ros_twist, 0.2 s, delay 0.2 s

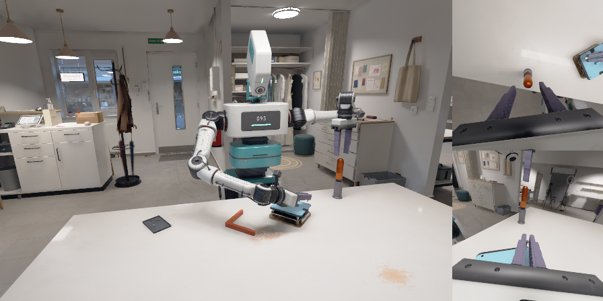R 406 124 89, -33 90 -27, 94 34 0, 8. L 273 372 239, 0 0 -100, 34 -94 0, 64. Base. Camera 1289 -387 535, -96 17 -24, 18 98 -2

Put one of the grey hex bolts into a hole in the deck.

right_twist: {linear: {x: 0.000, y: 0.000, z: -0.003}, angular: {x: 0.00, y: 0.00, z: 0.00}}
right_gripper: {position: 0.000}
left_twist: {linear: {x: 0.000, y: 0.000, z: 0.000}, angular: {x: 0.00, y: 0.00, z: 0.00}}
left_gripper: {position: 0.064}
cmd_vel: {linear: {x: 0.000, y: 0.000}, angular: {z: 0.00}}
